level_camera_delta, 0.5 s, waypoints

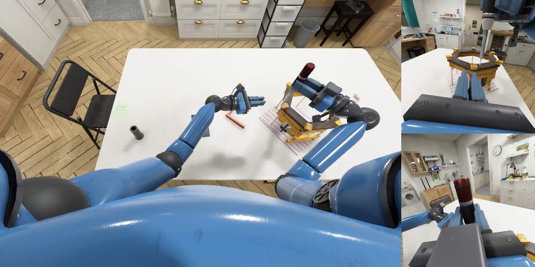R 361 447 424, -71 0 70, 70 0 71, 29. L 274 595 451, 98 13 16, 15 10 -98, 10. Base. Head 0 64. Camera 826, 0 90 44, 100 0 0

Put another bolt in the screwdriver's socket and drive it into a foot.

R591495429500522500471 L453526493560524529501 E501500
